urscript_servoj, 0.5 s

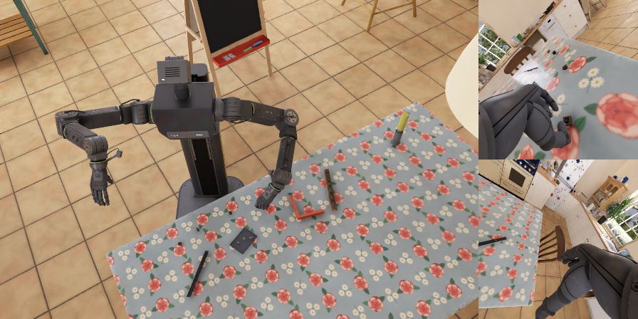R joints 126 63 -99 111 -94 81 -131, 504 -260 1196, 0 0 -100, 100 0 0, 81, tips 13 -10 103, 18 89 104, 3 89 105, -11 90 102, -24 88 86. L joints -33 55 11 111 85 -53 -58, 334 341 783, 3 -2 -100, -58 82 -3, 12, tips 14 -22 90, 14 -57 92, 6 -36 62, -8 -34 55, -18 -33 50. Torso joints 731. Base. Camera 1354 347 2513, -60 -6 -80, -1 100 -6
servoj([2.1997, 1.0924, -1.7320, 1.9348, -1.6408, 1.4087, -2.2933]) # right
rq_move(0) # right
set_thumb([0.013, -0.010, 0.103]) # right
set_index([0.018, 0.089, 0.104]) # right
set_middle([0.003, 0.089, 0.105]) # right
set_ring([-0.011, 0.090, 0.102]) # right
set_little([-0.024, 0.088, 0.086]) # right
servoj([-0.5695, 0.9554, 0.1953, 1.9401, 1.4849, -0.9201, -1.0065]) # left
rq_move(217) # left
set_thumb([0.014, -0.022, 0.090]) # left
set_index([0.014, -0.057, 0.092]) # left
set_middle([0.006, -0.036, 0.062]) # left
set_ring([-0.008, -0.034, 0.055]) # left
set_little([-0.018, -0.033, 0.050]) # left
set_torso([0.731])
set_base([0.000, 0.000, 0.0000])

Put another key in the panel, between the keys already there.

servoj([2.2004, 1.0936, -1.7317, 1.9363, -1.6402, 1.4095, -2.2930]) # right
servoj([-0.2957, 1.0097, -0.0424, 1.7549, 1.6526, -1.1830, -1.4598]) # left
set_little([-0.017, -0.033, 0.049]) # left
set_base([0.000, 0.000, -0.0001])
